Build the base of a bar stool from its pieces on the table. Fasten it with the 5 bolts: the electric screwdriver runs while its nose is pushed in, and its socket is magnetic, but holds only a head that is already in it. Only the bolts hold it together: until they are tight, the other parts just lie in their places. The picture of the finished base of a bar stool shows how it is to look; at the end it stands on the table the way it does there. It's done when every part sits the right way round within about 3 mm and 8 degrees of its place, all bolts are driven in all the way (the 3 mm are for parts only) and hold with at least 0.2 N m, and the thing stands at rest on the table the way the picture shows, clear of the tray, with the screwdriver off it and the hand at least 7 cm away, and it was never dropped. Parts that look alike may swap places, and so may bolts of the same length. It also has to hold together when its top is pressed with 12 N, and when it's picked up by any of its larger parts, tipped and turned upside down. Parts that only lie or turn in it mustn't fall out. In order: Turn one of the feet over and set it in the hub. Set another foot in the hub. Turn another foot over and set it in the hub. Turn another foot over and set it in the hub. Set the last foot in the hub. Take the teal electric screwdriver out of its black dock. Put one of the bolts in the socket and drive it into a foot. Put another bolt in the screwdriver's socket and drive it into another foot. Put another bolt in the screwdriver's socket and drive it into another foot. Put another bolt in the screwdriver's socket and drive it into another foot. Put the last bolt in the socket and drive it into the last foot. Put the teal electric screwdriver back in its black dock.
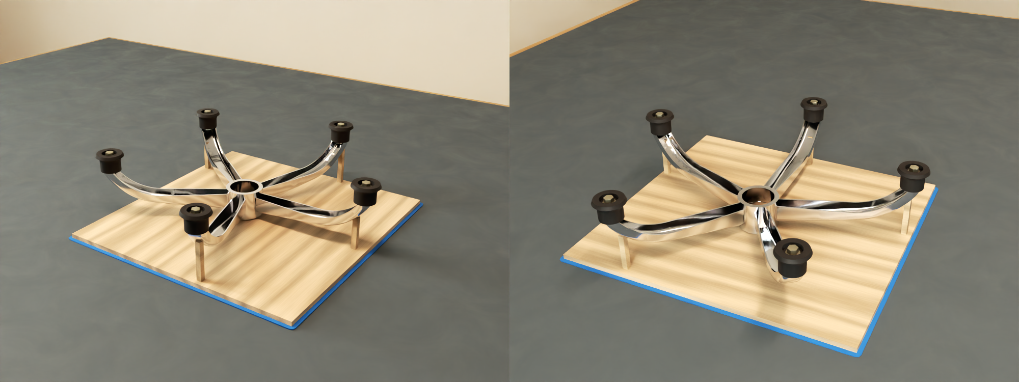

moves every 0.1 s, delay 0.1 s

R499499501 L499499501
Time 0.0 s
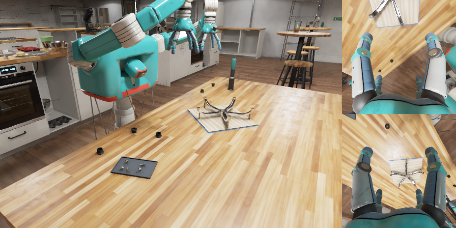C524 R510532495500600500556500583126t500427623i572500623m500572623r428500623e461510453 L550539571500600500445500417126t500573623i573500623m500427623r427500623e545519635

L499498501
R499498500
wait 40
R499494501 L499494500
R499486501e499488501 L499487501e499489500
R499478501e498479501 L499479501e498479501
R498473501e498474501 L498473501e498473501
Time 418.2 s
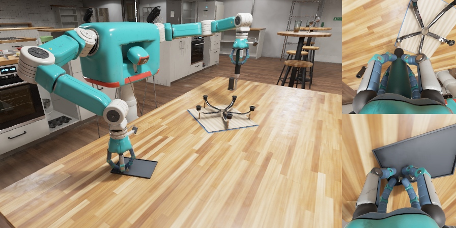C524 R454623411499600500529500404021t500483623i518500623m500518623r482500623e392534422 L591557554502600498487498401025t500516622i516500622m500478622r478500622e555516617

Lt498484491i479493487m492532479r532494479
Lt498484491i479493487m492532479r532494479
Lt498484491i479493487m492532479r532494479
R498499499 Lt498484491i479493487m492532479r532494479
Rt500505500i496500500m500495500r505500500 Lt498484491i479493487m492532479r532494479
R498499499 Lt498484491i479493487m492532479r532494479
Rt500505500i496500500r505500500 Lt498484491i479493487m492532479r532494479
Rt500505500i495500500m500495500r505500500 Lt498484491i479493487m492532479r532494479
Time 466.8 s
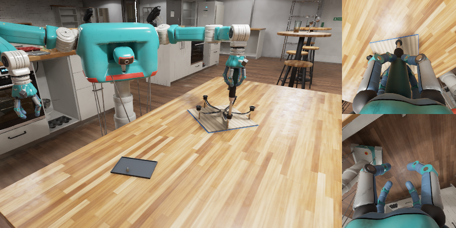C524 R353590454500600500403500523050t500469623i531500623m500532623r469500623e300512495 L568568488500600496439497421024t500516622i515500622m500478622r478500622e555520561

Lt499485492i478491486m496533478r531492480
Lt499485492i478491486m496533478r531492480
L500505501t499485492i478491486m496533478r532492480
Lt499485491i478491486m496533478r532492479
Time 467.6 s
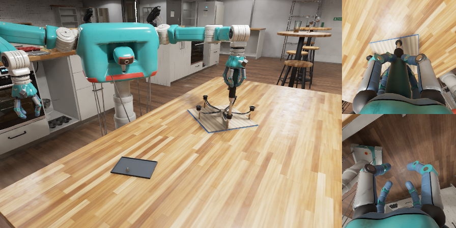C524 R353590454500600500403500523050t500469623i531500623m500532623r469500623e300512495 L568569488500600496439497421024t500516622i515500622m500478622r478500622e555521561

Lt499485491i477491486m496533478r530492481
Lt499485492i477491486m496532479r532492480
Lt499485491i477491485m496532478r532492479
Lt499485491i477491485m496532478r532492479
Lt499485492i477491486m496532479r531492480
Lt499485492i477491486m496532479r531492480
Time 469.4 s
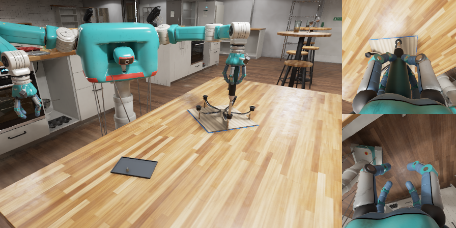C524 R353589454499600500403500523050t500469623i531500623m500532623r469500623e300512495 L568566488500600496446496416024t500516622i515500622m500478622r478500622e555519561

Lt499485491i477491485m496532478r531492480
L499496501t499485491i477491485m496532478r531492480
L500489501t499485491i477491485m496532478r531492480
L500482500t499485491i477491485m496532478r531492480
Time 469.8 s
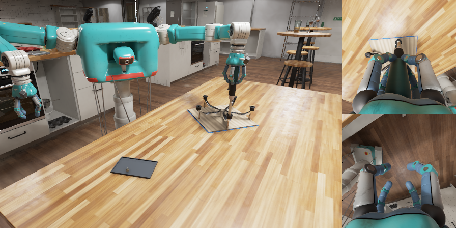C524 R353590454499600500403499523050t500469623i531500623m500532623r469500623e300512495 L568566488500600496446497416024t500516622i515500622m500478622r478500622e555519561

L500478501t499485491i477491485m496532478r531492480
L499479501t499485491i477491485m496532478r531492480
L500485502t499485491i477491485m496532478r531492480
Lt499485491i477491485m496532478r531492480
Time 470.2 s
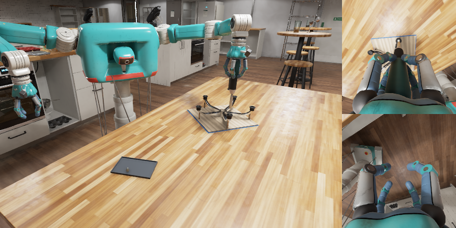C524 R353590454499600500403499523050t500469623i531500623m500532623r469500623e300512495 L568558488500600496446496416024t500516622i515500622m500478622r478500622e554516561

Lt499485491i477491485m496532478r531492480
Lt499485491i477491485m496532478r531492480
Lt499485491i477491485m496532478r531492480
L499497501t499485491i477491485m496532478r531492480
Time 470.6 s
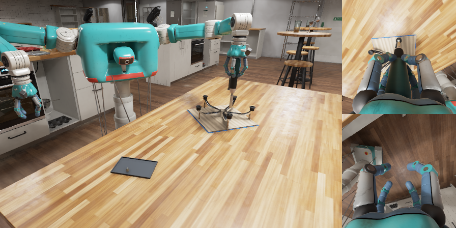C524 R353590454499600500403499523050t500469623i531500623m500532623r469500623e300512495 L569558488500600496446496416024t500516622i515500622m500478622r478500622e554515561

Lt499485491i477491485m496532478r531492480
Lt499485491i477491485m496532478r531492480
Lt499485491i477491485m496532478r531492480
Lt499485491i477491485m496532478r531492480
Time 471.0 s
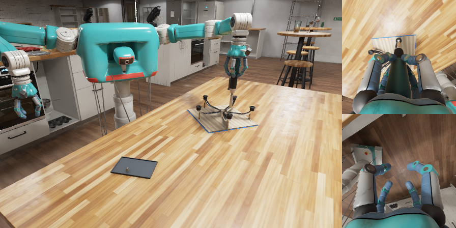C524 R353590454499600500403499523050t500469623i531500623m500532623r469500623e300512495 L569558488500600496446496416024t500516622i515500622m500478622r478500622e554515561

Lt499485491i477491485m496532478r531492480
Lt499485491i477491485m496532478r531492480
Lt499485491i477491485m496532478r531492480
Lt499485491i477491485m496532478r531492480
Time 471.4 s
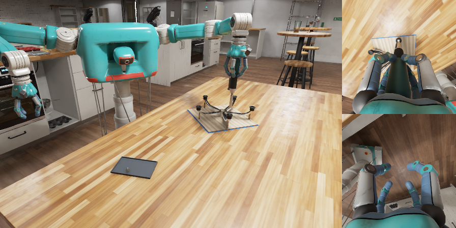C524 R353590454499600500403499523050t500469623i531500623m500532623r469500623e300512495 L569558488500600496446496416024t500516622i515500622m500478622r478500622e554515561

Lt499485491i477491485m496532478r531492480
Lt499485491i477491485m496532478r531492480
Lt499485491i477491485m496532478r531492480
Lt499485492i477491485m496532479r531492481
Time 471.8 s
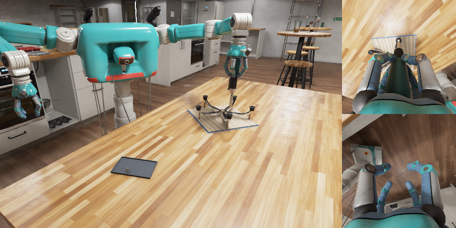C524 R353590454499600500403499523050t500469623i531500623m500532623r469500623e300512495 L569558488500600496446496416024t500516622i515500622m500478622r478500622e554515561

Lt499485492i477491485m496532479r531492481
Lt499485491i477491485m496532479r531492480
Lt499485491i477491485m496532479r532492480
Lt499485491i477491485m496532479r532492480
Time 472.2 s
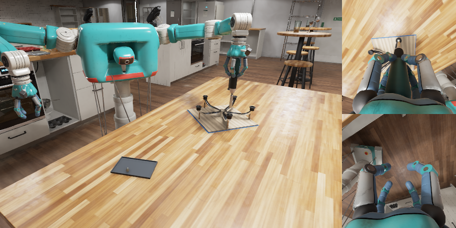C524 R353590454499600500403499523050t500469623i531500623m500532623r469500623e300512495 L569558488500600496446496416024t500516622i515500622m500478622r478500622e554515561

Lt499485491i476491485m496532479r531492480
Lt499485491i476491485m496532479r531492480
Lt499485491i476491485m496532479r531492480
Lt499485491i476491485m496532479r531492480
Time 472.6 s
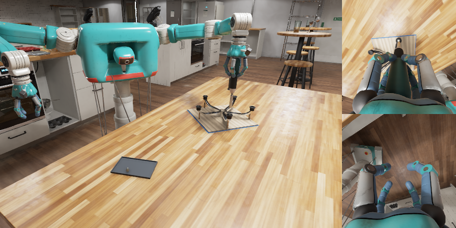C524 R353590454499600500403499523050t500469623i531500623m500532623r469500623e300512495 L569558488500600496446496416024t500516622i515500622m500478622r478500622e554515561

Li476491485m496532479r531492480
Li476491485m497532479r531492480
Li476491485m497532479r531492480
Li476491485m497532479r531492480
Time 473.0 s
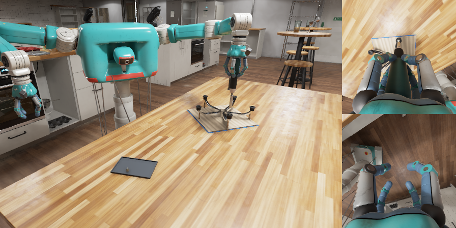C524 R353590454499600500403499523050t500469623i531500623m500532623r469500623e300512495 L569558488500600496446496416024t500516622i515500622m500478622r478500622e554515561

Li476491485m497532479r531492480
Li476491485m497532479r531492480
Li476491485m497532479r531492480
Li476491485m497532479r531492480
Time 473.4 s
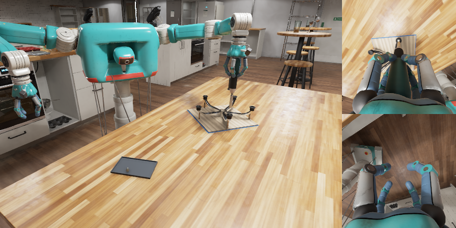C524 R353590454499600500403499523050t500469623i531500623m500532623r469500623e300512495 L569558488500600496446496416024t500516622i515500622m500478622r478500622e554515561

Li476491485m497532479r531492480
Li476491485m497532479r531492480
Li476491485m497532479r531492480
Li476491485m497532479r531492480
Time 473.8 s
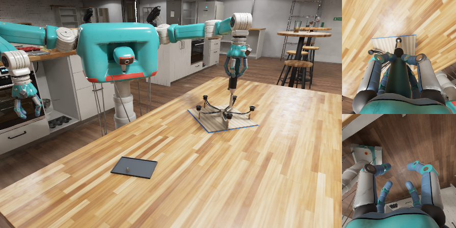C524 R353590454499600500403499523050t500469623i531500623m500532623r469500623e300512495 L569558488500600496446496416024t500516622i515500622m500478622r478500622e554515561

Li476491485m497532479r531492480
Li476491485m497532479r531492480
Li476491485m497532479r531492480
Li476491485m497532479r531492480
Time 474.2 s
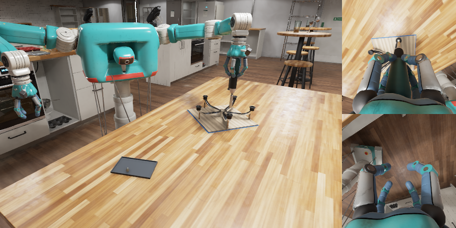C524 R353590454499600500403499523050t500469623i531500623m500532623r469500623e300512495 L569558488500600496446496416024t500516622i515500622m500478622r478500622e554515561

Li476491485m497532479r531492480
Li476491485m497532479r531492480
Li476491485m497532479r531492480
Li476491485m497532479r531492480
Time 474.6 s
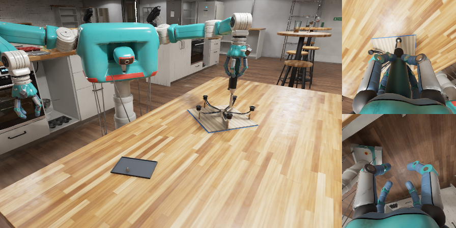C524 R353590454499600500403499523050t500469623i531500623m500532623r469500623e300512495 L569558488500600496446496416024t500516622i515500622m500478622r478500622e554515561

Li476491485m497532479r531492480
Li476491485m497532479r531492480
Li476491485m497532479r531492480 B500500501
R502499499500499500500 L501497504i476491485m497532479r531492480 B502500509
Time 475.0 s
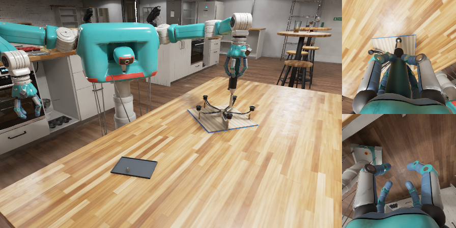C524 R353590454499600500403499523050t500469623i531500623m500532623r469500623e300512495 L569558488500600496446496416024t500516622i515500622m500478622r478500622e554515561

R509499496500498500500 L506497512500498500500i476491485m497532479r531492480 B505500523
R520498491500496500500 L514498523500496500500i476491485m497532479r531492480 B508501538
R526498490500495500500 L518498531500494500500i476491485m497532479r531492480 B511502549
R527498491500495500500 L516498531500494500500t499485491i476491484m497532478r532492479 B514503558
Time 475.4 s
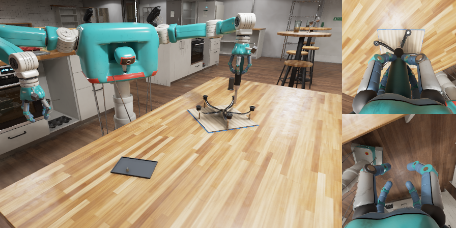C524 R371590443500600500401500510050t500469623i531500623m500532623r469500623e308515483 L580558505500600496456497410024t500516622i515500622m500478622r478500622e558515572

R522499494500495500500 L511497526500496500500t499485491i476491484m497532478r532492479 B516505563
R517499498500496500500 L507497520500497500500t499485491i476491484m497532478r532492479 B517507564
R511498502 L505497512t499485491i476491484m497532478r532492479 B517510559
R502498504499501500500 L503497502t499485491i476491484m497532479r532492479 B516513552
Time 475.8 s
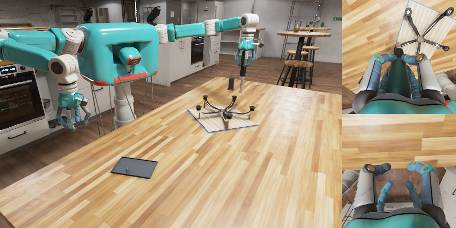C524 R415589428500600500402500481050t500469623i531500623m500532623r469500623e342520448 L597558548502600496485496401024t500516622i515500622m500478622r478500622e559515607

R493499505500502500500 L501497493500502500500t499485491i476491484m497532479r532492479 B515515545
R489499505500502500500 L501497489500503500500t499485491i476491484m497532479r532492479 B513517538
R488499505500503500500 L503497486500503500500t499485491i476491484m497532479r532492479 B510519529
R485498504500504500500 L503497482500504500500t499485491i476491484m497532478r532492479 B507521517
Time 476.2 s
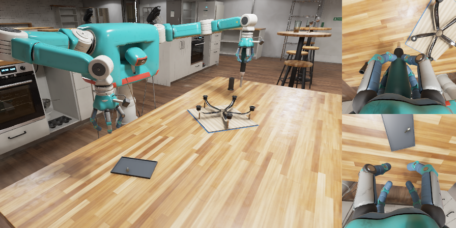C524 R445590424499600499406499465050t500469623i531500623m500532623r469500623e372519427 L605558572502600496501496400024t500516622i515500622m500478622r479500622e554515625

R479498502500505500500 L502496477500505500500t499485491i476491484m497532478r532492479 B504523504
R475498501500505499500 L500496472500505500500t499485491i476491484m497532479r532492479 B501524495
R478498501500504499500 L499495477500504499500t499485491i476491484m497532479r531492479
R487498501 L499497488t499485491i476491484m497532479r532492479
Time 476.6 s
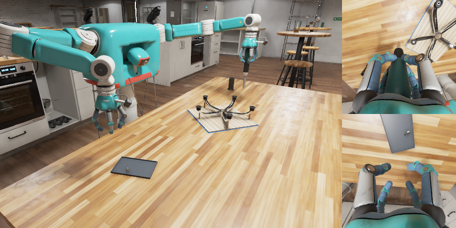C524 R442590423500600499405500469050t500469623i531500623m500532623r469500623e374515425 L607558565501600496497496400024t500516622i515500622m500478622r479500622e554515618

R497499502 L500498499t499485491i476491484m497532478r532492479
R503499501 L500498505t499485491i476491484m497532478r532492479
R504499500 L499498505t499485491i476491484m497532478r532492479
L499497503500499500500t499485491i476491484m497532479r531492479
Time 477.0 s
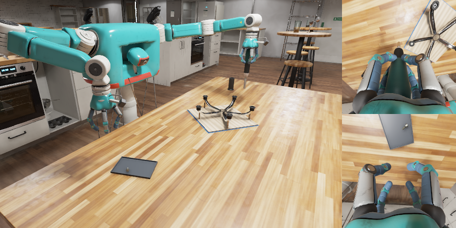C524 R440590424500600500405500470050t500469623i531500623m500532623r469500623e371514427 L607558563502600496496496400024t500516622i515500622m500478622r479500622e555515615

Lt499485491i476491484m497532479r531492479
Lt499485491i476491484m497532479r532492479
Lt499485491i476491484m497532478r532492479
Lt499485491i476491484m497532478r531492479 B500500500
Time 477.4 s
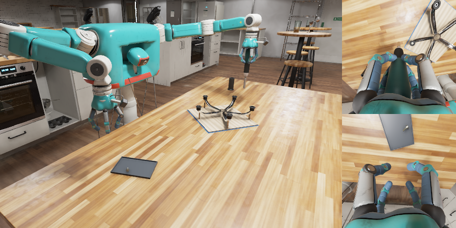C524 R441590424500600500405500470050t500469623i531500623m500532623r469500623e372514426 L607558564502600496497496400024t500516622i515500622m500478622r479500622e554515616

Lt499485491i476491484m497532479r531492480
Lt499485491i476491484m497532479r531492479
Lt499485491i476491484m497532479r532492479
L499497500t499485491i476491484m497532478r532492479
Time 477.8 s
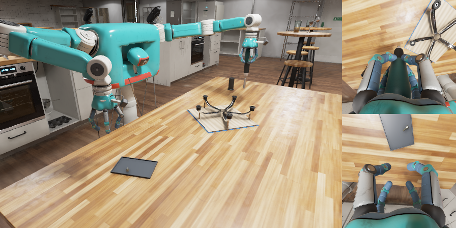C524 R441590424500600500405500470050t500469623i531500623m500532623r469500623e372514426 L607558564502600496497496400024t500516622i515500622m500478622r479500622e554515616

Lt499485491i476491484m497532478r531492479
R500499500500503500500 Lt499485491i476491484m497532479r531492480
R501499498500506500500t500502500i498500500m500498500r502500500 Lt499485491i476491484m497532479r531492479
R506504495500513500500t500511500i490500500m500490500r510500500 L499497500t499485491i476491484m497532479r531492479
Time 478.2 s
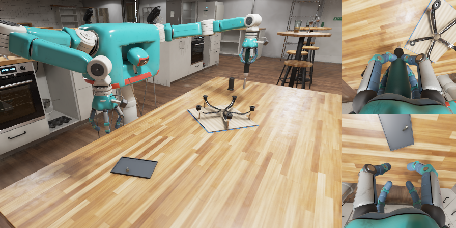C524 R441590424500600500404499473050t500469623i531500623m500532623r469500623e372514426 L607558564502600496497496400024t500516622i515500622m500478622r479500622e554515616

R511510492500523500500t500513500i488500500m500488500r512500500 Li476491484m497532479r531492480
R516519489500531500500t500513500i488500500m500488500r512500500 Li476491484m497532479r531492480
R520527488500536499500t500502499i497500499m500497499r503500499 Li476491484m497532479r531492480
R522534487499538499500t500505498i493500497m500493497r507500497 Li476491484m497532479r531492480
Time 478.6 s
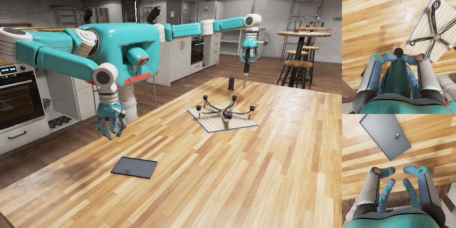C524 R447597420500600500401500510025t500482624i520500623m500520623r480500623e377520424 L607558564502600496497496400024t500516622i515500622m500478622r479500622e554515616

R522536486499538500500t500505498i493500497m500493497r507500497 Li475491484m497532479r531492480
R520534487500535500500 Li475491484m498532479r531492480
R516529489500530500500 Li475491484m498532479r531492480
R510522492499521500500r501500500 Li476491484m498532479r531492480
